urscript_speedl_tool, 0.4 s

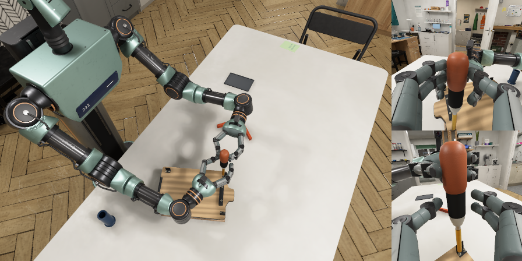R 58 871 433, 66 -3 75, 75 1 -66, 44, tips 0 -31 145, 12 30 147, -12 30 147. L 63 821 443, -37 4 -93, -93 1 37, 27, tips 0 23 145, 12 -21 146, -12 -21 146. Base. Camera 1088, -4 83 56, 100 5 0

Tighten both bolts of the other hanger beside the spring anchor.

speedl(in_tool([0.001, -0.001, -0.005, -0.02, -0.04, -0.02]), a=5) # right
rq_move(176) # right
set_thumb([0.000, 0.007, 0.000]) # right
set_index([0.000, -0.011, 0.000]) # right
set_middle([0.000, -0.012, 0.000]) # right
speedl(in_tool([-0.001, 0.001, 0.001, 0.00, 0.00, 0.00]), a=5) # left
rq_move(230) # left
set_thumb([0.000, 0.000, 0.000]) # left
set_index([0.000, 0.000, 0.000]) # left
set_middle([0.000, 0.000, 0.000]) # left
set_base([0.000, 0.000, 0.000])
